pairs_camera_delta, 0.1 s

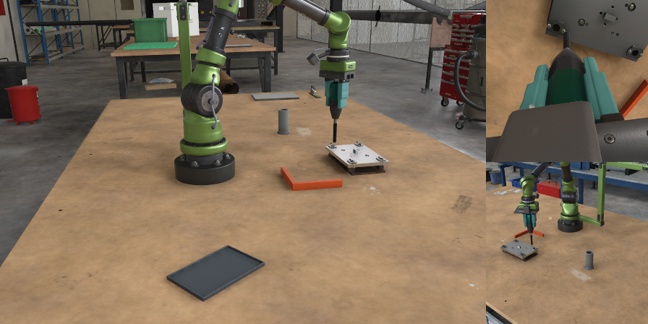R 274 -175 1345, 2 95 31, 62 23 -75, 34. Camera 1199, -2 -95 -32

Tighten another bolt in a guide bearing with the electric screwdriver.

position x=-1 y=+0 z=+6 rotation rx=-0.4 ry=+0.0 rz=+0.2 grip=-34
